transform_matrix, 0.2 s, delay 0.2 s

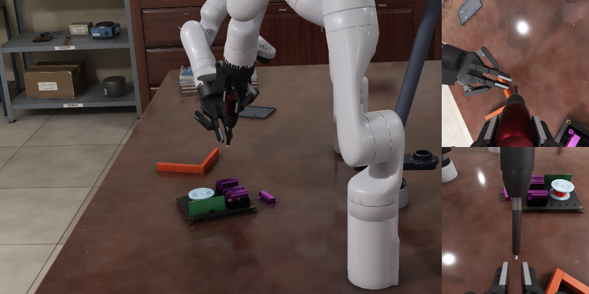R 396 -236 852, -28 67 -69, 92 38 0, 13. L 351 -119 982, 19 -47 -86, -67 58 -46, 37. Camera 175 1571 1524, 12 -92 -36, -99 -10 -7
right matrix: -0.260 0.924 -0.279 0.396 0.634 0.381 0.673 -0.236 0.728 -0.002 -0.685 0.852; gripper: 0.013
left matrix: -0.721 -0.667 0.188 0.351 -0.662 0.584 -0.470 -0.119 0.203 -0.463 -0.863 0.982; gripper: 0.037

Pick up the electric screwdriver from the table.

right matrix: -0.260 0.924 -0.279 0.392 0.634 0.382 0.673 -0.224 0.728 -0.002 -0.685 0.838
left matrix: -0.721 -0.666 0.188 0.351 -0.662 0.583 -0.472 -0.119 0.205 -0.465 -0.861 0.983; gripper: 0.000
